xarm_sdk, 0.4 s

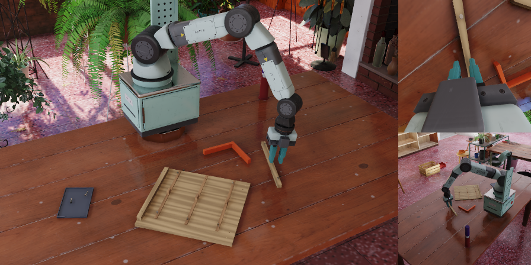R 429 261 39, -4 -11 -99, -39 -91 11, 24. Camera 1553 -698 1068, -73 42 -54, 48 88 2
arm.set_servo_cartesian([428.9, 260.8, 39.5, 173.4, -0.4, -23.1])
arm.set_gripper_position(217)

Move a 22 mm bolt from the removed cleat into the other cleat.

arm.set_servo_cartesian([429.2, 260.1, 57.2, 176.0, -0.2, -22.3])
